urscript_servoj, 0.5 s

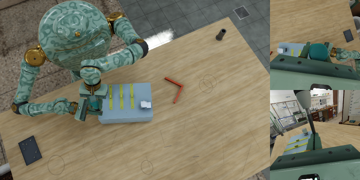R joints 58 46 -45 129 51 -31 -150, 549 -48 228, 58 82 -3, 82 -58 0, 2. L joints 133 6 -70 75 132 -121 84, 556 -46 395, 41 -22 -88, -50 -86 -2, 33. Torso joints 175. Base. Camera 863 8 1384, -29 13 -95, 43 90 0
servoj([1.0196, 0.8045, -0.7932, 2.2515, 0.8952, -0.5425, -2.6117]) # right
rq_move(249) # right
servoj([2.3258, 0.0992, -1.2192, 1.3176, 2.3057, -2.1037, 1.4696]) # left
rq_move(177) # left
set_torso([0.175])
set_base([0.000, 0.000, 0.0000])

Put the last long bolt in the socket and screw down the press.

servoj([1.0290, 0.8072, -0.7994, 2.2493, 0.9041, -0.5496, -2.6107]) # right
rq_move(233) # right
servoj([2.3270, 0.1002, -1.2160, 1.3144, 2.3121, -2.1027, 1.4700]) # left
rq_move(254) # left
set_base([0.000, 0.000, 0.0001])
